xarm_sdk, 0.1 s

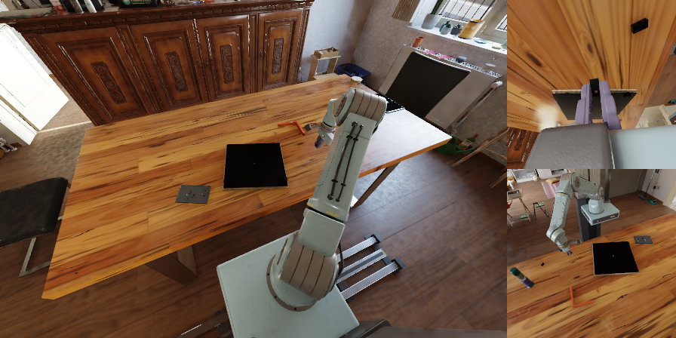R 521 -410 118, 2 21 -98, -100 10 0, 11. Base. Camera 11 155 745, 59 -25 -77, -39 -92 0
arm.set_servo_cartesian([520.7, -409.5, 118.1, -179.8, 12.1, -95.5])
arm.set_gripper_position(131)
base.move(0.0, 0.0, 0.0)

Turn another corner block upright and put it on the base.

arm.set_servo_cartesian([534.1, -395.2, 118.5, -179.9, 6.8, -87.6])
arm.set_gripper_position(1)
